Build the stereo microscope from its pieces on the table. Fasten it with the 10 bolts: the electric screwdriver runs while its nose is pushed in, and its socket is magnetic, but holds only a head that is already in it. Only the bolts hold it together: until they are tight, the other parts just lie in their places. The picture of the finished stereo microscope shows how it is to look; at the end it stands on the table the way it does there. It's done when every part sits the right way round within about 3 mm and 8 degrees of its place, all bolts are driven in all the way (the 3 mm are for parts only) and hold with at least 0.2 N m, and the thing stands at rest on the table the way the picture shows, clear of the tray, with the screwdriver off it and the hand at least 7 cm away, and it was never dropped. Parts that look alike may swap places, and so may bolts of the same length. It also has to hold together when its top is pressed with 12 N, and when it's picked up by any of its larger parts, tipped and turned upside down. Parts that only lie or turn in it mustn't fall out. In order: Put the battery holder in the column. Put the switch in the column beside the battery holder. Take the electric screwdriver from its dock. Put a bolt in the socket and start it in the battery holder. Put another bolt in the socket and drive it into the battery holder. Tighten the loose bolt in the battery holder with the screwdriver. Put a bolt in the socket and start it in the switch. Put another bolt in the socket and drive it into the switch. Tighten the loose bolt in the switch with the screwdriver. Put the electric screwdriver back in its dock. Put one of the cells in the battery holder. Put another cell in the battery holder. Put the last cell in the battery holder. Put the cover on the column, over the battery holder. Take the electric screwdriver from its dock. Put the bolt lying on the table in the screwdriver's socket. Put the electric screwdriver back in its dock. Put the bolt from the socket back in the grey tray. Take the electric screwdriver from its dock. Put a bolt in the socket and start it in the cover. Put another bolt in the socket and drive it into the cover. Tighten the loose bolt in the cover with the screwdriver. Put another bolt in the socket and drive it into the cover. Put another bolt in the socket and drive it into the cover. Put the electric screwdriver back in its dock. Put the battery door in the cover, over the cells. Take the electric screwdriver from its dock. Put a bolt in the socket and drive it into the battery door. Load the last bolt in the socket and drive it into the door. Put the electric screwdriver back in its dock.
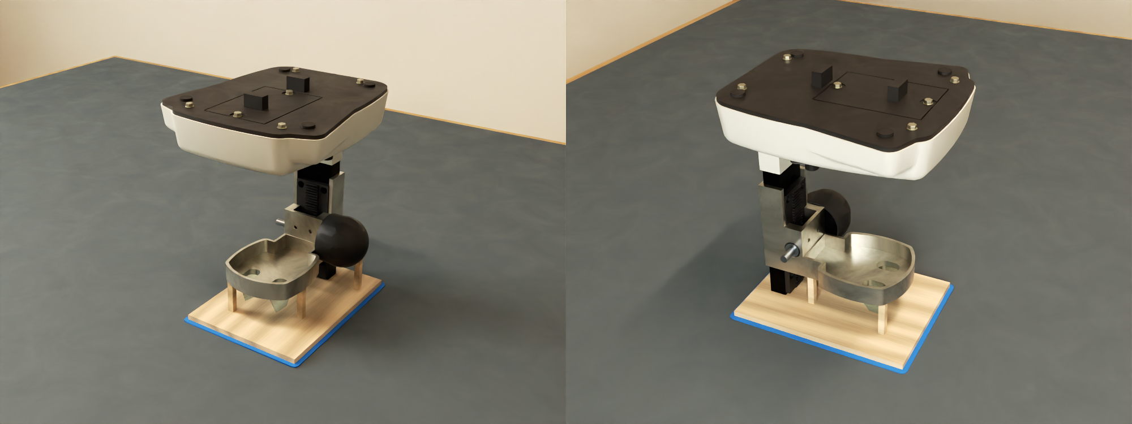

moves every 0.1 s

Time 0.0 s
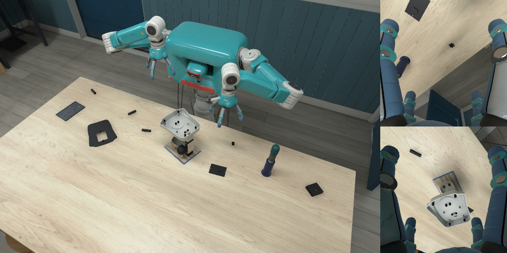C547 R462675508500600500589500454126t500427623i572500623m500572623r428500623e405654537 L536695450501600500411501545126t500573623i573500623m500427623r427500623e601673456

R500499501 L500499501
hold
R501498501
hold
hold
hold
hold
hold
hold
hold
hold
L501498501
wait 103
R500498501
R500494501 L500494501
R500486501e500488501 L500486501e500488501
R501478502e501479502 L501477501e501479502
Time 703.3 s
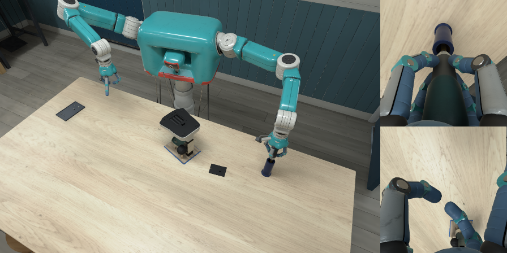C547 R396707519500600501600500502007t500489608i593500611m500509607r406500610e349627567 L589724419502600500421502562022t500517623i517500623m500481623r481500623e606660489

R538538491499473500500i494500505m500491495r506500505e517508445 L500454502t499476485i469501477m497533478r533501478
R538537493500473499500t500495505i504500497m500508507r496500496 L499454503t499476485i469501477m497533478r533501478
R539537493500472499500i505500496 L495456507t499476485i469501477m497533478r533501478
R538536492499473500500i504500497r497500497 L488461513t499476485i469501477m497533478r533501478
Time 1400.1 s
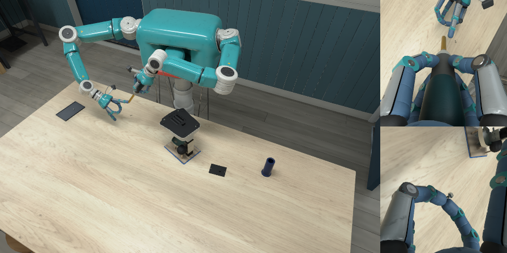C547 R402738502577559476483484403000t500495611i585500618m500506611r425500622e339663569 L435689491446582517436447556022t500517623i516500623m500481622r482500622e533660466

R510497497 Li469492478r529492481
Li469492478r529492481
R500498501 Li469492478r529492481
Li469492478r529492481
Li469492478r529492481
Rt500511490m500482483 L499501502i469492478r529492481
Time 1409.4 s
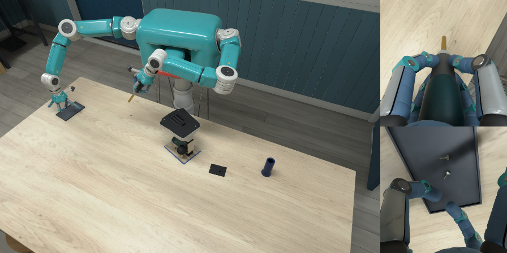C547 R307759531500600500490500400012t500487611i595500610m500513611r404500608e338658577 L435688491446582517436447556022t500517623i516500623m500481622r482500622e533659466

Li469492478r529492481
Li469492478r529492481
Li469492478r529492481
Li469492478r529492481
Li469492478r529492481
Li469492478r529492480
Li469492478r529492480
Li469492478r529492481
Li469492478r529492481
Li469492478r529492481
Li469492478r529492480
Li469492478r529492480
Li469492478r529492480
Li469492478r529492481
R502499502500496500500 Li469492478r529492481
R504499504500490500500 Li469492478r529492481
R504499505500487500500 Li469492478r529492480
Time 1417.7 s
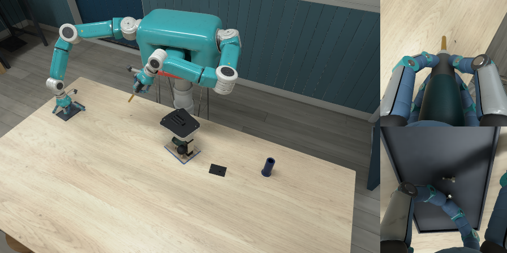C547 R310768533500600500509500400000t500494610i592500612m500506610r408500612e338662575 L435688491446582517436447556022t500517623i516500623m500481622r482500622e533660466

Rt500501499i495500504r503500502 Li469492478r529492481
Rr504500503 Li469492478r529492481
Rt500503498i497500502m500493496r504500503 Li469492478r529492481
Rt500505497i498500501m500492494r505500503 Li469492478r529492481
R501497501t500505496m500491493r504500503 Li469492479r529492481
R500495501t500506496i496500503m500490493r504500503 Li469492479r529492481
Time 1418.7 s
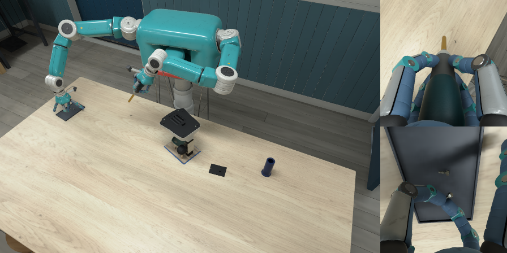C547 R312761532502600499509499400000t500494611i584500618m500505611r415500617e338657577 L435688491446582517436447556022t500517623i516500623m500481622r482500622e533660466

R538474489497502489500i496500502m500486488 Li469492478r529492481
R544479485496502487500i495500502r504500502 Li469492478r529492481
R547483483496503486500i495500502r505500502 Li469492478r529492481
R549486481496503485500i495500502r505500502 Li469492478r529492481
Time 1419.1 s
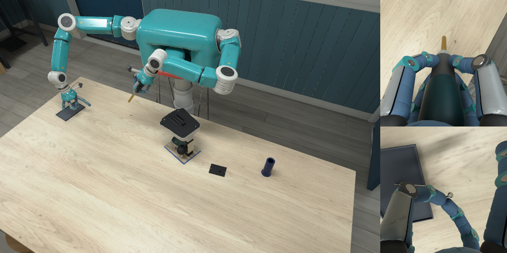C547 R331752526519598493504492400000t500495611i578500620m500505611r420500620e338652581 L435688491446582517436447556022t500517623i516500623m500481622r482500622e533660466

R550487481496503485500r504500502 Li469492478r529492481
R550488482496503485500 Li469492478r529492481
R549488482496503484500 Li469492478r529492481
R549489483497502484500 Li469492478r529492481
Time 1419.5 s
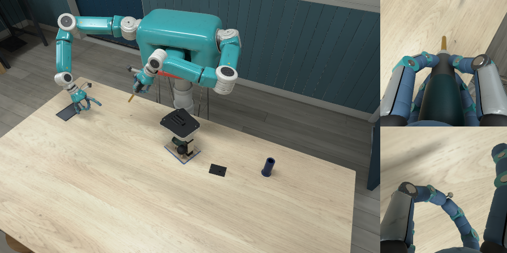C547 R353747518540591487498487401000t500495611i576500621m500505611r424500622e338652580 L435688491446582517436447556022t500517623i516500623m500481622r482500622e533660466

R549489483497502485500 Li469492478r529492481
R550488483496503485500 Li469492478r529492481
R551487484496503485500 Li469492478r529492481
R551487485497502485500 Li469492478r529492481
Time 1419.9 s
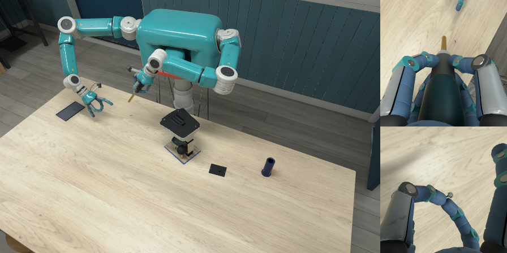C547 R375743510559579481490483402000t500495611i576500621m500505611r424500622e338655576 L435688491446582517436447556022t500517623i516500623m500481622r482500622e533660466

R551488485497502485500 Li469492478r529492481
R550490485497502484500 Li469492478r529492481
R545492486498502486500 Li469492478r529492481
R537493488498502489500 Li469492478r529492481
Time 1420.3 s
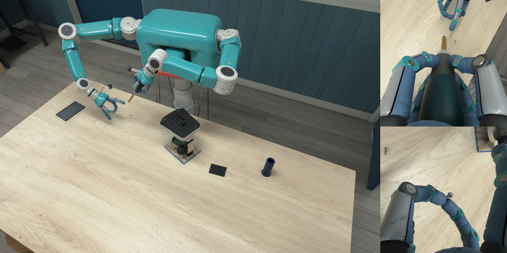C547 R395739504573565477485483403000t500495611i576500621m500505611r424500622e338661571 L435688491446582517436447556022t500517623i516500623m500481622r482500622e533660466

R526494491498501492500 Li469492478r529492481
R512496497 Li469492478r529492481
Li469492478r529492481
R500498501 Li469492478r529492481
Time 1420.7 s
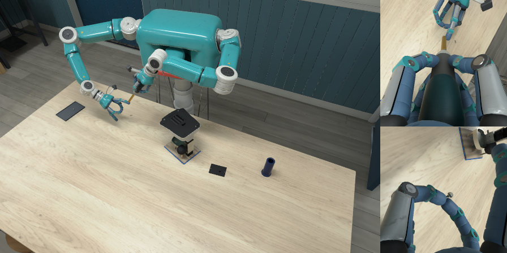C547 R403737501578557475482483403000t500495611i576500621m500505611r424500622e339664569 L435688491446582517436447556022t500517623i516500623m500481622r482500622e533660466

Li469492478r529492481
Li469492478r529492481
Rt500512489m500482483 L499500501i469492478r529492481
Rt500513488m500480480 L494507503i469492478r529492481
Rt500514487m500479479 L489516505i469492478r529492481
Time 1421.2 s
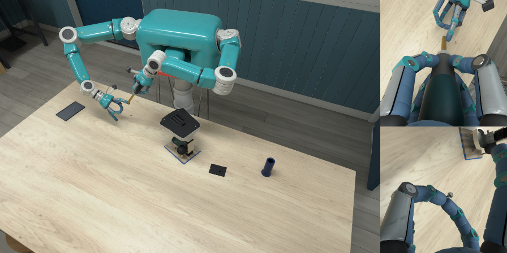C547 R404737501578557475482483403000t500495611i576500621m500505611r424500622e339664569 L433691492446582517436447556022t500517623i516500623m500481622r482500622e532660466

L485524507i469492478r529492481
L483528507i469492478r529492481
L484525507i469492478r529492481
L487518506i469492478r529492481
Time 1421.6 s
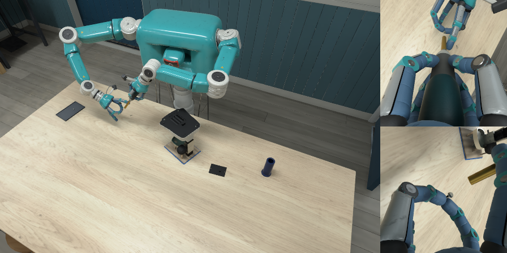C547 R403737501578557475482483403000t500495611i576500621m500505611r424500622e339664568 L426703494446582517436447556022t500517623i516500623m500481622r482500622e526667468

L491511504i469492478r529492481
L495504502i469492478r529492481
L499500501i469492478r529492481
Li469492478r529492481
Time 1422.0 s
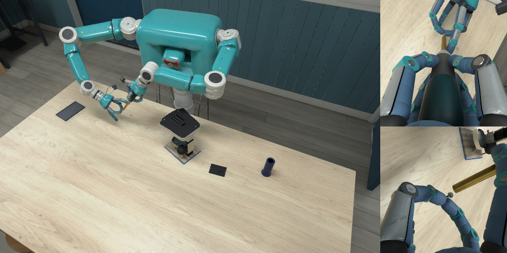C547 R403737501578557475482483403000t500495611i576500621m500505611r424500622e339664568 L424706495446582517436447556022t500517623i516500623m500481622r482500622e523669469

Li469492478r529492481
Li469492478r529492481
Li469492478r529492481
Li469492478r529492481
Li469492478r529492481
Li469492478r529492481
Li469492478r529492481
Li469492478r529492481
Li469492478r529492481
Li469492478r529492481
Li469492478r529492481
Li469492478r529492481
Li469492478r529492481
Li469492478r529492481
L499498501i469492478r529492481
L497498501i469492478r529492481
L496497501i469492478r529492481
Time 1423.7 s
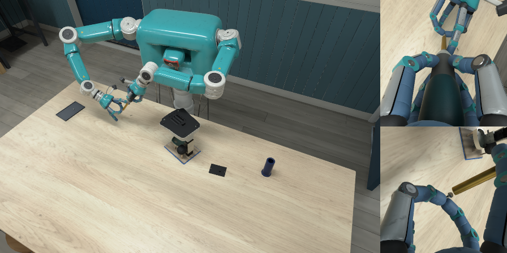C547 R403737501578557475482483403000t500495611i576500621m500505611r424500622e339664568 L423706494446582517436447556022t500517623i516500623m500481622r482500622e523669469

L496498501i469492478r529492481
L497499501i469492478r529492481
L498499501i469492478r529492481
Li469492478r529492481
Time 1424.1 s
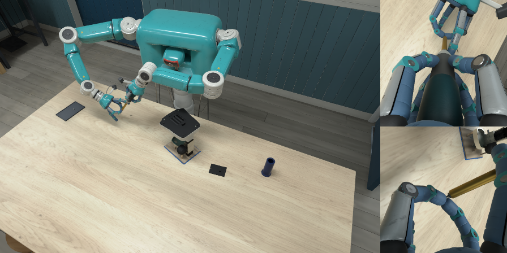C547 R403738501578557475482483403000t500495611i576500621m500505611r424500622e339665569 L422706494446582517436447556022t500517623i516500623m500481622r482500622e521669470

L500498502i469492478r529492481
L501499502505492499500i469492478r529492481
L501499502513479496500i469492478r529492481
L501499502520468494500i469492478r529492481
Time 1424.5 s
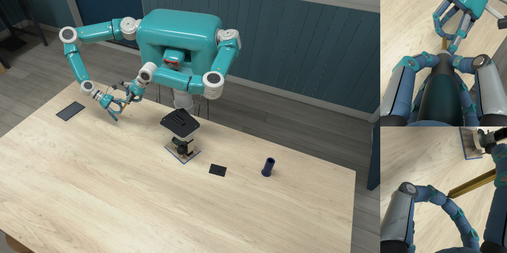C547 R403738501578557475482483403000t500495611i576500621m500505611r424500622e339665569 L422706495446582516425444534022t500517623i516500623m500481622r482500622e521670470

L500498502524462492500i469492478r529492481
L500499502526459492500i469492478r529492481
L500499502527458492500i469492478r529492481
L501499503527460492500i469492478r529492481
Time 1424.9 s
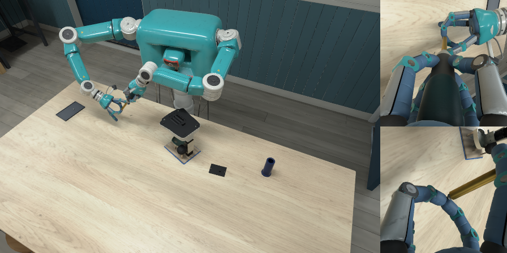C547 R403738501578557475482483403000t500495611i576500621m500505611r424500622e339665569 L422706495446582515419454463022t500517623i516500623m500481622r482500622e521672470

Rt500512489m500481482 L500499503524464493500i469492477r529492481
Rt500509493i501500500m500486488r499500499 L500499502517473495500t500479488i468492478r529492482
Ri502500499m500485487r498500499 L500497501508487498500i469492477r529492481
Li469492478r529492481
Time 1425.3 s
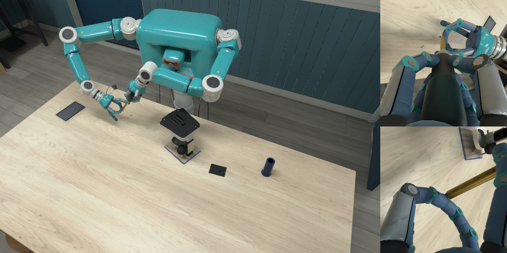C547 R403737501578557475482483403000t500498609i576500621m500502609r424500621e339665568 L422707495446583515434469432022t500517623i516500623m500481622r482500622e521675471

Rt500510492m500484485 Li469492478r529492481
Rt500511491m500483484 Li469492478r529492481
Rm500482483r501500500 Li469492478r529492481
Rt500512490i499500501 Li469492478r529492481
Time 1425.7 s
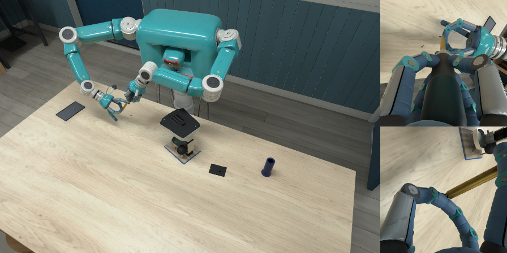C547 R403737501578557475482483403000t500498609i577500621m500502609r423500621e339664569 L422707495446583515434469432022t500517623i516500623m500481622r482500622e521675471

Rm500482482r501500501 Li469492478r529492481
Ri498500501r501500501 Li469492477m500533476r529492481
Rm500481482 Li469492477r529492481
Li469492478r529492481
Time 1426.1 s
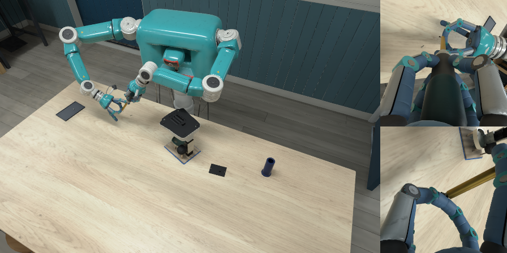C547 R403737501578557475482483403000t500498609i576500622m500503609r424500622e339664569 L422707495446583515434469432022t500517623i516500623m500481622r482500622e521675471

Li469492478m500532477r529492481
Li469492478r529492481
Lt500479487i469492478r529492481
Li469492478r529492481
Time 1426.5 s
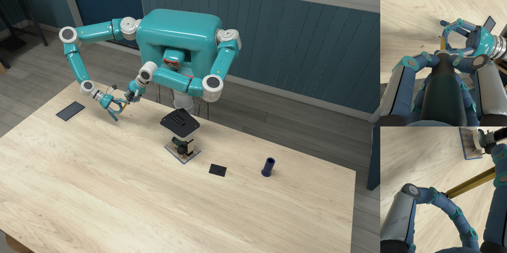C547 R403737501578557475482483403000t500498609i575500622m500503609r424500622e339664569 L422707495446583515434469432022t500517623i516500623m500481622r482500622e521675471

Li469492478r529492481
Li469492478r529492481
Li469492478r529492481
Li469492478r529492481
Rt500507493i505500498m500487488r495500497 Li469492478r529492481
Rt500497499i514500492m500500497r488500493 Li469492478r529492481
Rt500490502i516500490m500509501r485500491 Li469492478r529492481
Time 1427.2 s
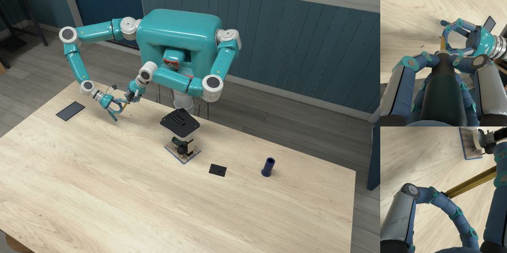C547 R403737501578557475482483403000t500497609i580500620m500503609r420500620e339664569 L422707495446583515434469432022t500517623i516500623m500481622r482500622e521675471

Rt500490502i514500491m500510502r486500491 Li469492478r529492481
Ri511500492r489500492 Li469492478r529492481
Ri506500495 Li469492477r529492481
Li469492477r529492481
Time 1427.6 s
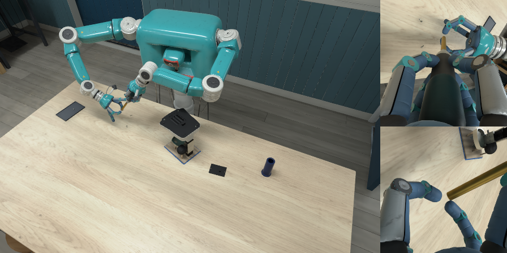C547 R403737501578557475482483403011t500487611i595500609m500512611r405500610e339664569 L422707495445582515434469432022t500517623i516500623m500481622r482500622e521675471

Li469493478r529492481
R499498501 L501497501i469493478r529492481
R497496502 L502495501i469493478r529492481
R492491504499499501500 L507488499i469493478r529492481
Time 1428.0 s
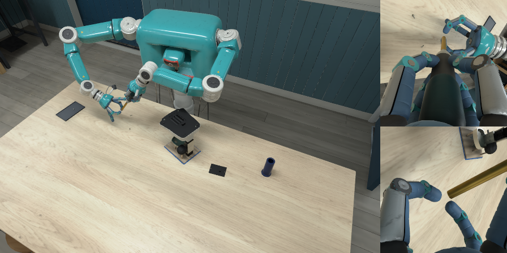C547 R403737501578557475482483403012t500487611i596500609m500512611r404500609e339664569 L422707495445582515434469432022t500517623i516500623m500481622r482500622e521675471

R487483508498497504500 L512481496499501499500i469493478m500532478r529492481
R485472512492490514500 L518476491496504498500i469493478r529492481
R485463516486481525500 L524473486493509497500i469493478r529492481
R485457517484474531500 L530472478490514496500i469493478r529492481
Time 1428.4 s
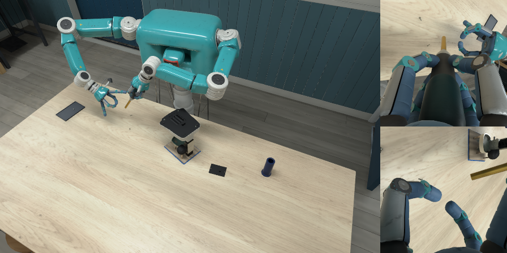C547 R397729505572566478496473404012t500487611i596500608m500513611r404500609e338652575 L428700492448584514430468436022t500517623i516500623m500481622r482500622e526669468

R484456516485469533500 L534472472488517495500i469493478r529492481
R484456517488466533500 L533472471488518494500i469493478r529492481
R484455518491464532500 L532473472488519493500i469493478r529492481
R483455519495462532500 L533472472489520493500i469493478r529492481
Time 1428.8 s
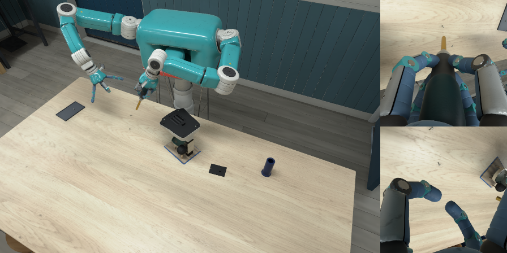C547 R390711512541590488554465423012t500487611i596500608m500513611r404500609e340638582 L442688480458590511415465461022t500517623i516500623m500481622r482500622e535658465

R484457519499462530500 L534471471489520493500i469493478r529492481
R488464515502467524500 L534473471490520493500i469493477r529492481
R492471511503475517500 L534475472491521492500i469493477r529492481
R497483506503486509500 L534480473491522492500i469493478r529492481
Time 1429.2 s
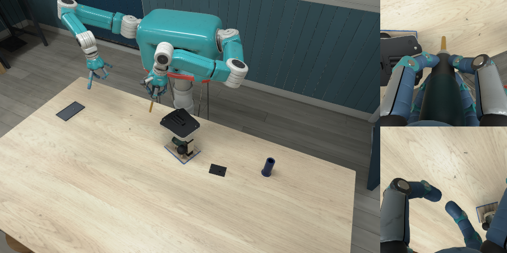C547 R382695519506600498593494463012t500487611i596500608m500513611r404500609e342633581 L457678468471595508404472494022t500517623i516500623m500481622r482500622e542650465

R500494503 L535484472491522492500i469493478r529492481
L538489469492523491500i469493478m500533477r529493481e517486502
R500498501500500500500 L540492467493524490500i469493478r529493481e519482503
L540495467494525490500i469493478r529493481e518479505
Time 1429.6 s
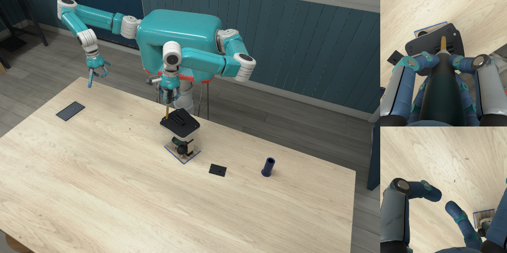C547 R381693520501600500595499470012t500487611i596500608m500513611r404500609e342633581 L474673454486599504406485530022t500517623i516500623m500481622r482500622e550643466

Re501498500 L537497469494524491500i469493478r529493481e516480505
L529505477496518492500i469493478r529493481e513488504
L519509485498512495500i469493478r529493481
L509512493499507497500i469493478r529493481
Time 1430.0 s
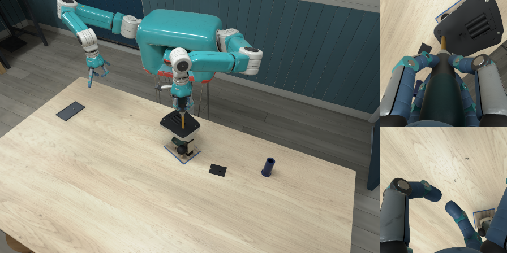C547 R381693520501600500595499470012t500487611i596500608m500513611r404500609e342632581 L489675442499600500419500559022t500517623i516500623m500481622r482500622e556638467

L503509498i469493478r529493481
L500503501i469493478r529493481
Li469493478r529493481
Li469493478r529493481
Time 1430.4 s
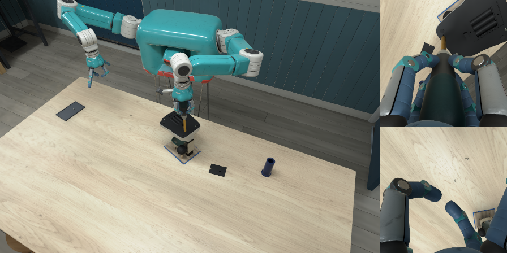C547 R381693520501600500595499470012t500487611i596500608m500513611r404500609e342632581 L490678441501600499421501561022t500517623i516500623m500481622r482500622e556640467

Li469493478r529493481
L500498501i469493478r529493481
Li469493478r529493481
Li469493478r529493481
Li469493478r529493481
Lt500478487i469493478r529493481
Li469493478r529493481
Li469493478r529493481
Li469493478r529493481
Li469493478r529493481
Li469493478r529493481
Li469493478r529493481
Li469493478r529493481
Li469493478r529493481
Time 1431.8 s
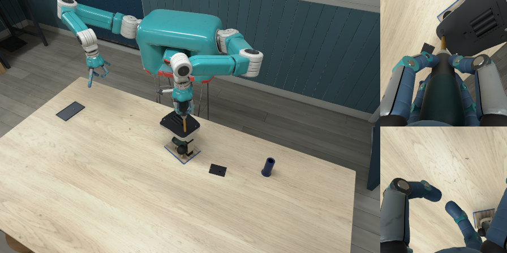C547 R381693520501600500595499470012t500487611i596500608m500513611r404500609e342632581 L489678441501600499421501561022t500517623i516500623m500481622r482500622e556640467

Li469493478r529493481
Li469493478r529493481
Li469493478r529493481
Li469493478r529493481
Li469493478r529493481
Li469493478m501532478r529493481
Li469493478r529493481
Li469493478r529493481
Li469493478m501533477r529493481
Li469493478r529493481
Li469493478r529493481
Li469493478m501532478r529493481
Li469493478r529493481
Li469493478r529493481
Li469493478r529493481
Li469493478r529493481
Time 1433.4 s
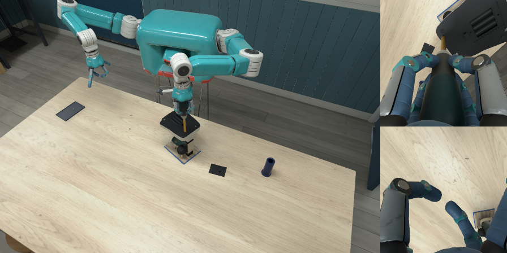C547 R381693520501600500595499470012t500487611i596500608m500513611r404500609e342632581 L489678441501600499420501561022t500517623i516500623m500481622r482500622e556640467

Li469493478r529493481
Li469493478r529493481
Li469493478r529493481
Li469493478r529493481
Li469493478r529493481
Li469493478r529493481
Li469493478r529493481
Li469493478r529493481
Li469493478r529493481
Li469493478r529493481
Li469493478r529493481
Li469493478r529493481
Li469493478r529493481
Li469493478r529493481
Li469493478r529493481
Li469493478r529493481
Li469493478r529493481
Li469493478r529493481
Li469493478r529493481
Li469493478r529493481
Li469493478r529493481
Li469493478r529493481
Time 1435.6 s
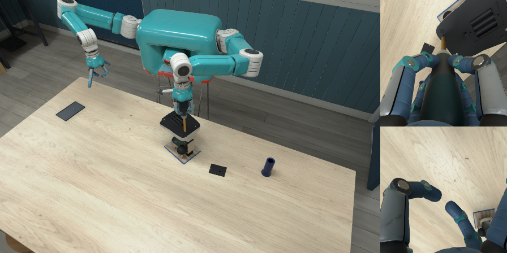C547 R381693520501600500595499470012t500487611i596500608m500513611r404500609e342632581 L489678441501600499420501561022t500517623i516500623m500481622r482500622e556640467

Li469493478r529493481
Li469493478r529493481
Li469493478r529493481
Li469493478r529493481
Li469493478r529493481
Li469493478r529493481
Li469493478r529493481
Li469493478r529493481
Li469493478r529493481
Li469493478r529493481
Li469493478r529493481
Li469493478r529493481
Li469493478r529493481
Li469493478r529493481
Li469493478r529493481
Li469493478r529493481
Li469493478r529493481
Li469493478r529493481
Lt500478486i469493478r529493481
Li469493478r529493481
Li469493478r529493481
Li469493478r529493481
Li469493478m501532478r529493481
Li469493478m501532478r529493481
Li469493478m501532478r529493481
Li469493478m501532478r529493481
Li469493478m501532478r529493481
Li469493478m501532478r529493481
Li469493478m501532478r529493481
Li469493478m501532478r529493481
Li469493478m501532478r529493481
Li469493478m501532478r529493481
Li469493478m501532478r529493481
Li469493478m501532478r529493481
Li469493478m501532478r529493481
Li469493478m501532478r529493481
Li469493478m501532478r529493481
Li469493478m501532478r529493481
Li469493478m501532478r529493481
Li469493478m501532478r529493481
Li469493478m501532478r529493481
Li469493478m501532478r529493481
Li469493478m501532478r529493481
Li469493477m501532478r529493480
Li469493477m501532478r529493480
Li469493478m501532478r529493481
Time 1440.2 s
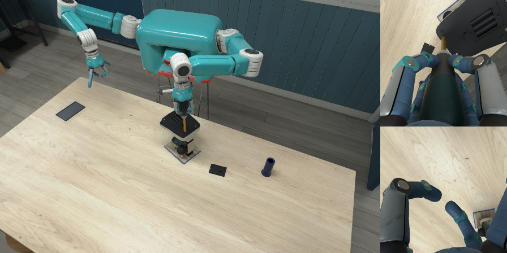C547 R381693520501600500595499470012t500487611i596500608m500513611r404500609e342632581 L489678441501600499421501561022t500517623i516500623m500481622r482500622e556640467

Li469493478m501532478r529493481
Li469493478m501532478r529493481
Li468493477m501532478r529493481
Li468493477m501532478r529493481
Li468493477m501532478r529493481
Li469493477m501532478r529493481
Li469493477m501532478r529493481
Li469493477m501532478r529493481
Li468494478m501532478r529493481
Li468494477m501532478r529493481
Li468494477m501532478r529493481
Li468494477m501532478r529493481
Li468494477m501532478r529493481
Li468494477m501532478r529493481
Li468494477m501532478r529493481
Li468494477m501532478r529493481
Li468494477m501532478r529493481
Li468494477m501532478r529493481
Li468494477m501532478r529493481
Li468494477m501532478r529493481
Li468494477m501532478r529493481
Li468494477m501532478r529493481
Li468494477m501532478r529494481
Li468494477m501532478r529494481
Li468494477m501532478r529494481
Li468494477m501532478r529494481
Li468494477m501532478r529494481
Li468494477m501532478r529494481
Li468494477m501532478r529494481
Li468494477m501532478r529494481
Li468494477m501532478r529494481
Li468494477m501532478r529494481
Li468494477m501532478r529494481
Li468494477m501532478r529494481
Li468494477m501532478r529494481
Li468494477m501532478r529494481
R501500500500497500500 Li468494477m501532478r529494481
R503505499500491500500 Li468494477m501532478r529494481
R505511497500481500500 Li468494477m501532478r529494481
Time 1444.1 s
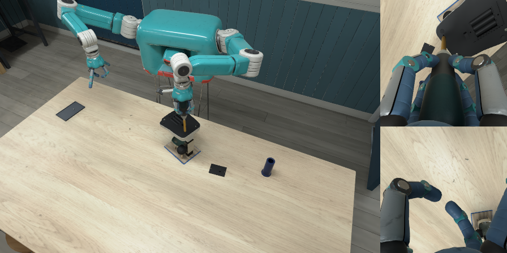C547 R382694520501600500597499476012t500487611i596500608m500513611r404500609e342633580 L489678441501600499421501561022t500517623i516500623m500481622r482500622e556640467

R508518495500468500500 Li468494477m501532478r529494481
R510522493499458500500 Li468494477m501532478r529494481
R511526493500453500500 Li468494477m501532478r529494481
R512527492500452500500e501509477 Li468494477m501532478r529494481
